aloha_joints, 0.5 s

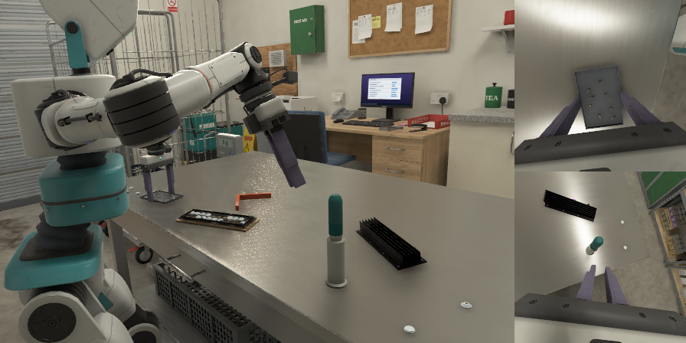R joints 101 67 -86 115 -102 99 48, 472 -368 252, 31 -22 -92, -9 -97 21, 22. L joints 77 105 -105 125 -104 66 -32, 248 463 20, 0 1 -100, -81 -58 0, 96. Torso joints 334. Base. Camera 165 -1086 472, 29 92 -25, 95 -31 -6
[1.352, 1.835, -1.840, 2.177, -1.816, 1.145, -0.561, 0.75, 1.769, 1.176, -1.493, 2.010, -1.781, 1.724, 0.842, 0.17, 0.334, 0.000, 0.000, 0.000]

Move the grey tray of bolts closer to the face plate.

[1.347, 1.830, -1.841, 2.176, -1.820, 1.139, -0.555, 0.67, 1.767, 1.179, -1.492, 2.012, -1.782, 1.722, 0.841, 0.17, 0.334, 0.000, 0.000, 0.000]
